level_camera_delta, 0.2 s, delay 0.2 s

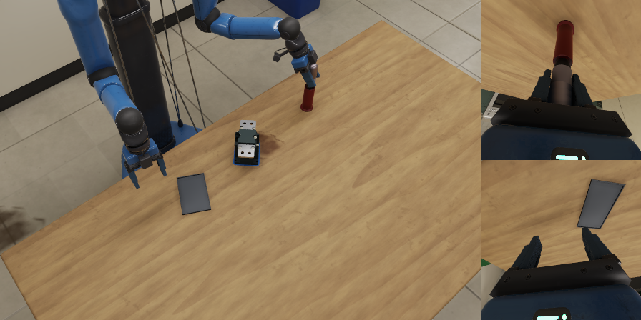R -286 1202 800, 11 98 -18, 87 0 49, 80. L 255 1206 1222, 45 88 -16, 35 -1 94, 39. Base. Camera 1359, -1 81 58, 100 1 0

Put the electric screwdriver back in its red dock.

R500500500 L499500500500500500523 B500500500
